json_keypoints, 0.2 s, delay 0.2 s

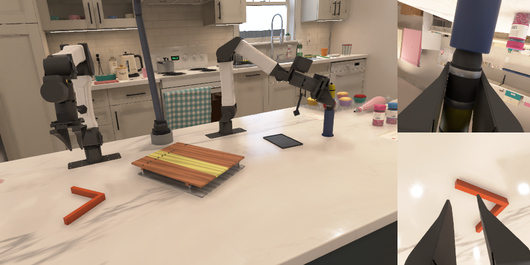R 252 -350 131, 17 -4 -99, 22 98 0, 30. L 352 646 140, 60 71 -38, -77 64 -1, 32. Camera 1169 -317 412, -88 38 -30, 41 91 -7
{"right": {"points": [232.2, -345.1, 248.8, 246.7, -374.3, 130.7, 257.8, -325.5, 130.6]}, "left": {"points": [280.7, 561.0, 185.4, 332.6, 662.6, 140.1, 372.2, 629.4, 140.4]}}

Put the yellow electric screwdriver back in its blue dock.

{"right": {"points": [232.2, -344.9, 248.7, 246.8, -374.0, 130.6, 257.7, -325.2, 130.5]}, "left": {"points": [280.6, 560.9, 185.1, 323.8, 669.9, 140.0, 380.9, 622.1, 140.5]}}
